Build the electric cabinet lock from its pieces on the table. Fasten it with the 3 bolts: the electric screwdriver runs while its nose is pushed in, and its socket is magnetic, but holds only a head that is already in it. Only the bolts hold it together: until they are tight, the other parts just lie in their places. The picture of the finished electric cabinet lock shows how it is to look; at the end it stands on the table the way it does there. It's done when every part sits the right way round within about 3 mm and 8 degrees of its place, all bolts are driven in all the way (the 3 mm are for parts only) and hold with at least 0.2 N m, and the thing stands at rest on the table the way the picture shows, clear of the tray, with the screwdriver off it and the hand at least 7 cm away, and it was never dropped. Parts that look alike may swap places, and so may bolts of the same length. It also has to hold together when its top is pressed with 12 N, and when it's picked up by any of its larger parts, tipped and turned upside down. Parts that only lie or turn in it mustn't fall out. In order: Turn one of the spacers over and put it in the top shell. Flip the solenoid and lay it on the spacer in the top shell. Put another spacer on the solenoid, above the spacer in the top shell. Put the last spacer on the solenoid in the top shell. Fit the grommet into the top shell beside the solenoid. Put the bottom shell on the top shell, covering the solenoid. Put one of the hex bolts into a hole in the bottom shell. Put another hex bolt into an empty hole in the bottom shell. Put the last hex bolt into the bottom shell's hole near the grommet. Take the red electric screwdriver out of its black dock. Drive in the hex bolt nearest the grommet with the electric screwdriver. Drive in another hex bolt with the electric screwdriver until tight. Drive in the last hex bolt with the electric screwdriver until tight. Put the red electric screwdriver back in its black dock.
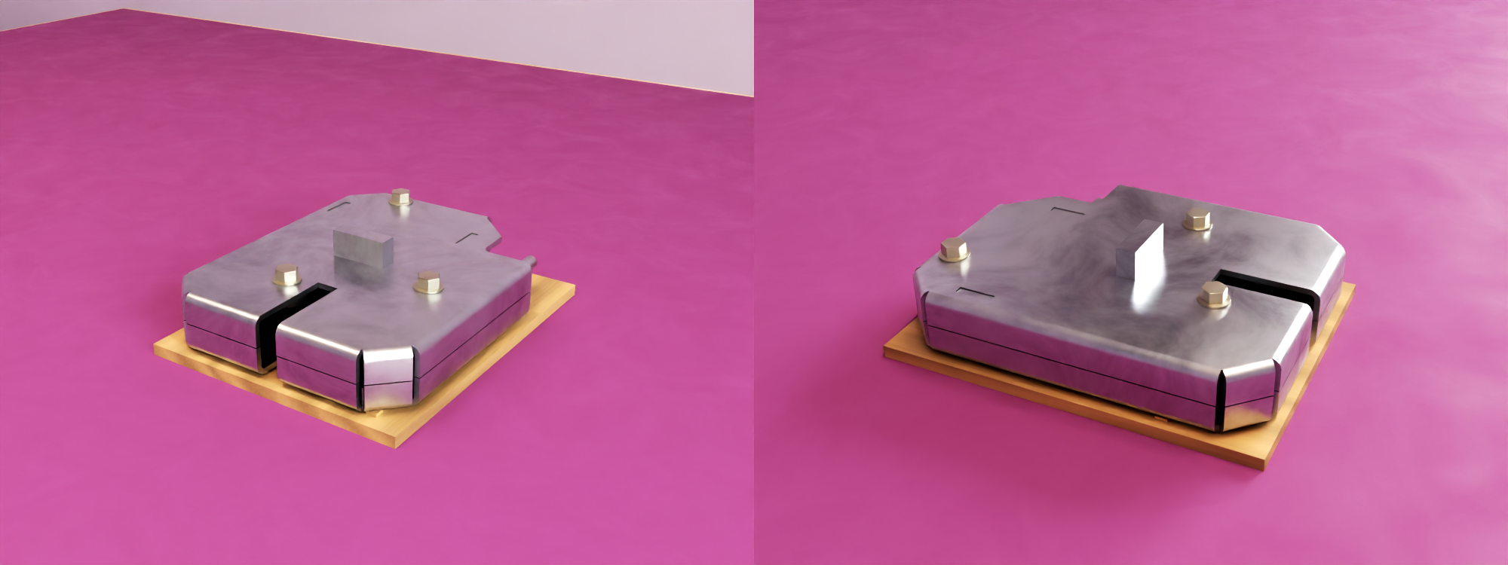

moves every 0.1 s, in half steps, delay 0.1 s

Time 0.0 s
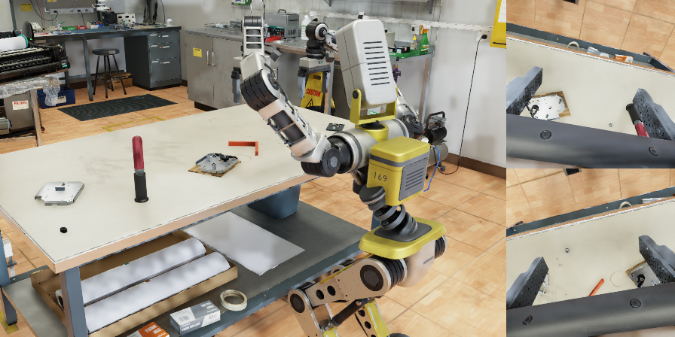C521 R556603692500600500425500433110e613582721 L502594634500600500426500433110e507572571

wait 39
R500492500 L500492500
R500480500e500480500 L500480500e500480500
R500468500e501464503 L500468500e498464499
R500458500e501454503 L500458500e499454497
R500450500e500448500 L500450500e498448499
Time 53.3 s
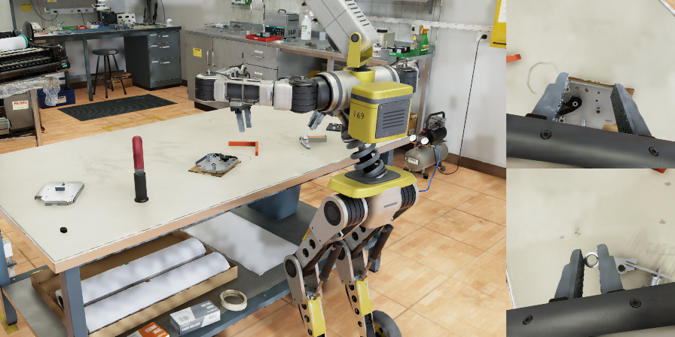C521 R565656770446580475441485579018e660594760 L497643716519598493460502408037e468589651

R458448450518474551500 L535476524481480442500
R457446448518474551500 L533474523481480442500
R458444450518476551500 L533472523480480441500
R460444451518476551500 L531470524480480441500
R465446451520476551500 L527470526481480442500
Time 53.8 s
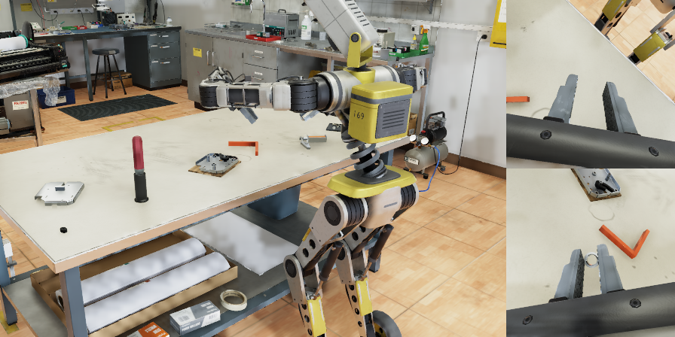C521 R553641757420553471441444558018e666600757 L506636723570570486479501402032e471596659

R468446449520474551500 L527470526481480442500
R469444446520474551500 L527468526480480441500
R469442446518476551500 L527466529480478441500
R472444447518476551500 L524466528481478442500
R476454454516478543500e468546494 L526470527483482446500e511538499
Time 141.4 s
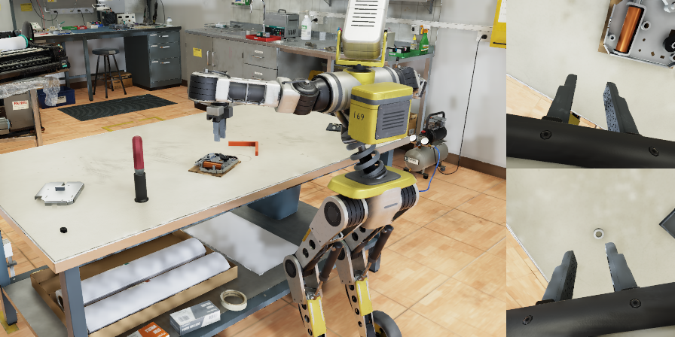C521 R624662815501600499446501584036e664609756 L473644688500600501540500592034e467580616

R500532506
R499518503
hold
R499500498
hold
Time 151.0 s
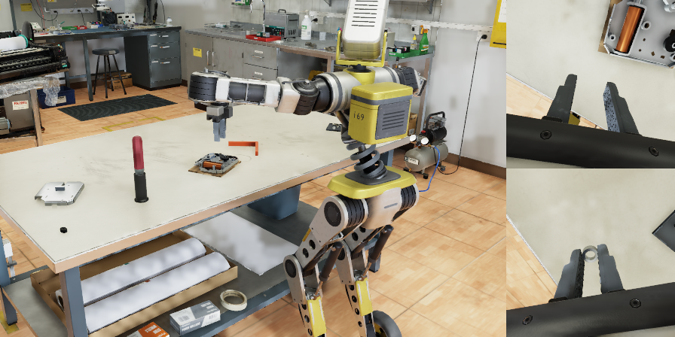C521 R616651808501600501447500585018e665607756 L473644688500600501540500592034e467580616

R454444443
R456440443e494480508
R456438441e493464511 Le502498499
R453438444e487454513
R447438448e479446513
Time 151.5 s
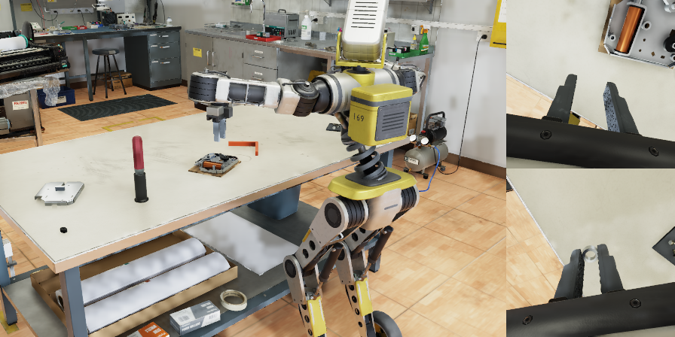C521 R603635792501600501447500585018e664601758 L473644688500600501540500592034e467581616

R448440449e476444512 L499502498e499502498
R452442448e476442510
R455444445e477442507 Le499506498
R455444445e474434504
R454446448498500501500e469442502
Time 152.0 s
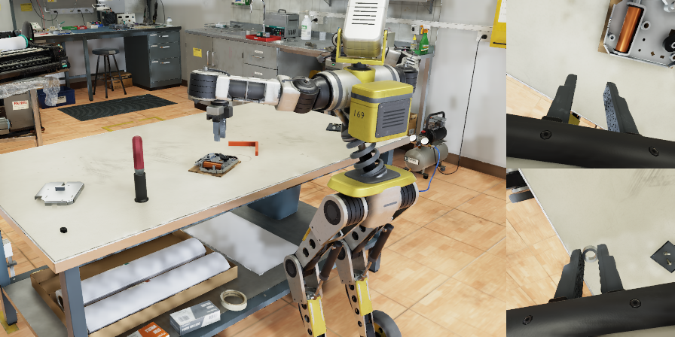C521 R589617776501600501447500585018e656582761 L473645687500600500540500592034e467580616

R454442450e465444501
R463454457
R473468467e476466497
R484486484
hold
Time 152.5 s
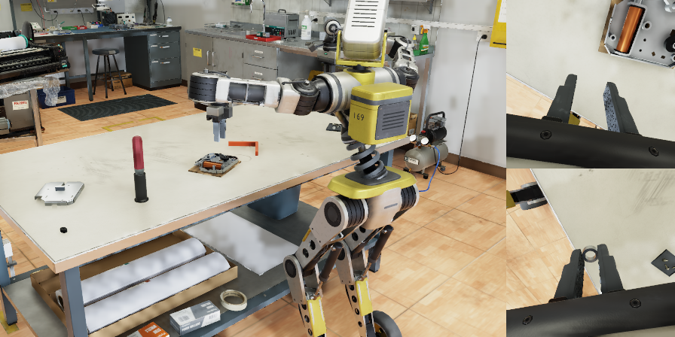C521 R580607766501600500447500585018e649572761 L473644687500600501540500592034e467581616

hold
hold
R500500500
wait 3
B500500501
R497500499 L499500498 B500500504
R491500499500498500500 L498500492500498500500 B500500510
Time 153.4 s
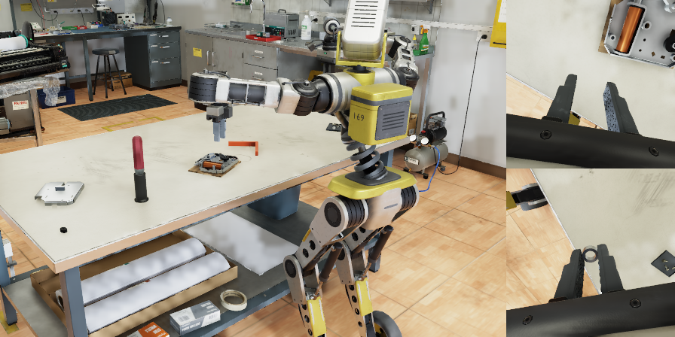C521 R580607767500600500447500585018e649572761 L473644687500600501540500592034e467581616

R485500498500496500500 L495500483500496500500 B500500517
R478500496500494500500 L493500477500494500500 B500500524
R476500495500494500500 L493500475500494500500 B500500530
R478500496502494499500 L496500476500494500500 B500500535
R480498495500494500500 L497500478500496500500 B500500541
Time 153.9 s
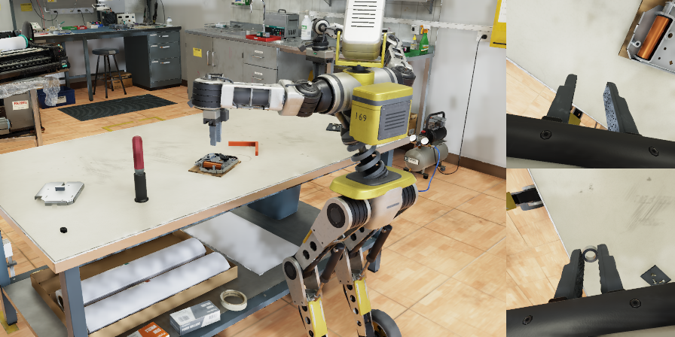C521 R565607764501600500437500577018e632571766 L469644672500600501528500596034e473584597

R480500494500494502500 L497500478500496500500 B500500547
R479500494 L498500476500494500500 B500500552
R481500493500496500500 L499500478500494500500 B500500556
R483500492500496500500 L500500480500496500500 B500500561
R486500493500496500500 L501500482500496500500 B500500565
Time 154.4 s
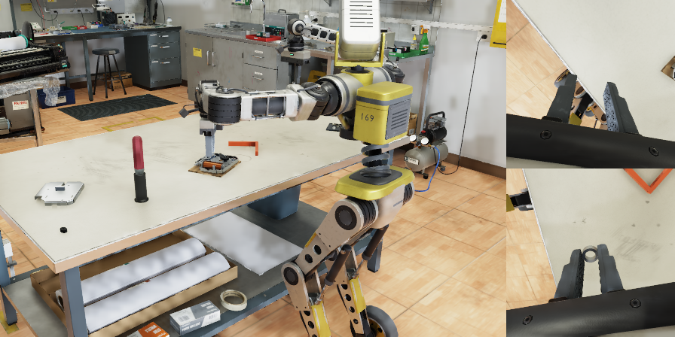C521 R542607755500600500422500562018e609571770 L468644645499600501507499600034e486586575

R486500492500496500500 L502500482500496500500 B500500569
R488500491500496500500 L503500484500496500500 B500500573
R489500491500496500500 L504500484 B500500576
R491500491500496500500 L504500486500498500500 B500500578
R492500492 L505500489498496500500 B500500580
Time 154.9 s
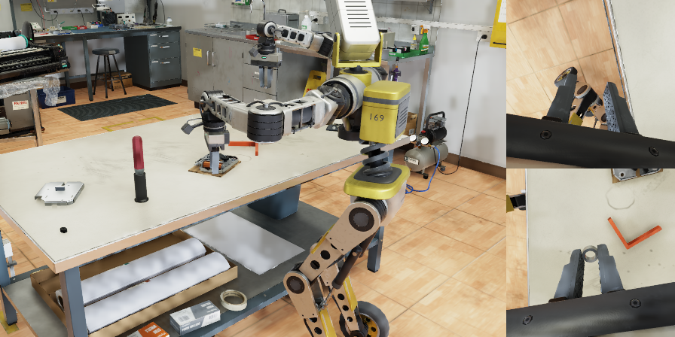C521 R510607732500600500405500532018e566571766 L477644603499600501474499597034e521589541

R493500494500498500500 L505500491 B500500582
R496500494 L503500492500498500500 B500500584
R498500495500498500500 L502500494 B500500584
R498500495 L502500496 B500500584
B500500584
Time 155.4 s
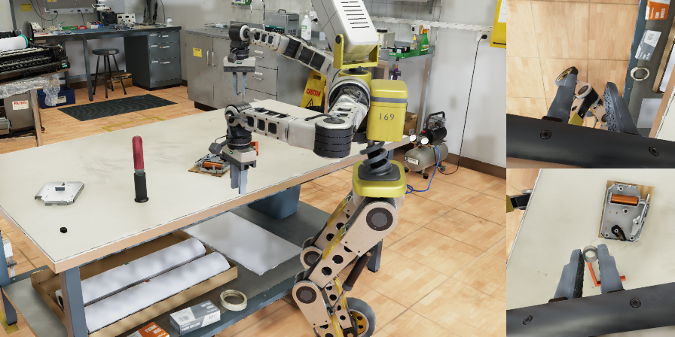C521 R487607700500600500400501499018e530570750 L499644568499600500443499582034e561590523

B500500584
B500500583
R500500503 L499500501 B500500581
R500500506 L497500503 B500500579
R502500509498502501500 L494500505 B500500577
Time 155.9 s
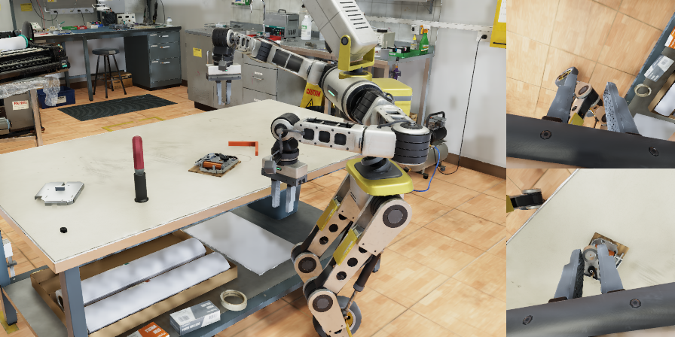C521 R477607668500600501404501471018e506570731 L526644544499600500422499563034e594590519

R502500509 L492500506500502500500 B500500574
R501500509500502500500 L491500504500504500500 B500500570
R500500512 L489500505 B500500566
R499500514500504500500 L487500505500504500500 B500500562
R499498516500504500500 L485500505 B500500558
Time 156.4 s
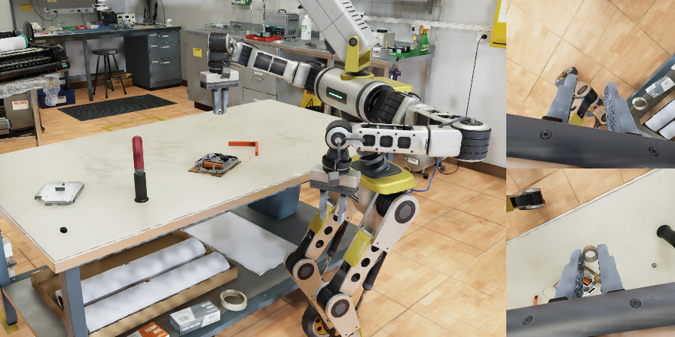C521 R477607638500600500415500447018e488571707 L555644531499600500409499541034e627589523

R498498516500504500500 L484500504500504500500 B500500553
R497500516500504500500 L482500504500504500500 B500500548
R495500518500504500500 L480500504500504500500 B500500543
R495500518500504500500 L480500504500504500500 B500500537
R495500520500506500500 L481500505500506500500 B500500531
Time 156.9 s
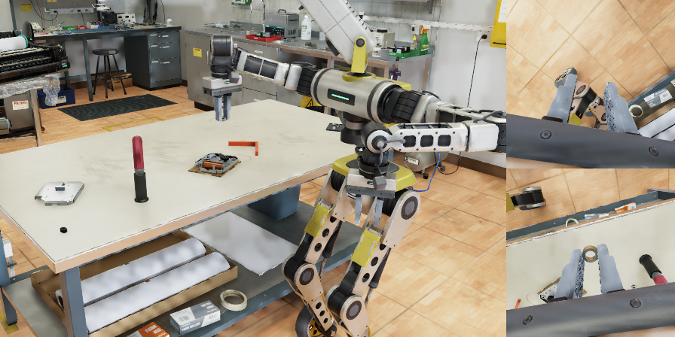C521 R480606620500600500424500435018e479571689 L574644526499600500403499526034e647586530

R494500520500506500500 L477500505500506500500e475480491 B500500525
R494500522500506500500 L476500503500504500500 B500500519
R494500521500506500500 L476498502500504500500 B500500513
R493500521500506500500 L476500504500506500500
R493500521500504500500 L476500502500506500500 B503500501
